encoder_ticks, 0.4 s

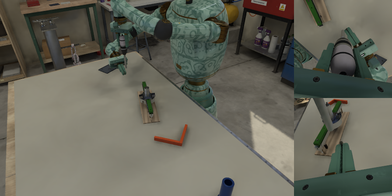R joints 63 41 -65 91 -72 57 -87, 522 -50 120, 0 92 -38, 100 0 0, 2. L joints 112 2 -78 72 -133 133 62, 512 -29 305, 0 0 -100, 64 -77 0, 36. Torso joints 254. Base. Camera 908 1126 779, -34 -75 -57, -90 44 -5
2766,2510,1305,3080,1232,2696,1057,2,3321,2073,1166,2867,533,3567,2754,36,254,0,0,2048

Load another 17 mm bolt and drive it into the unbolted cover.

2766,2510,1305,3080,1232,2696,1057,0,3336,2040,1157,2808,532,3564,2743,1,254,0,0,2048
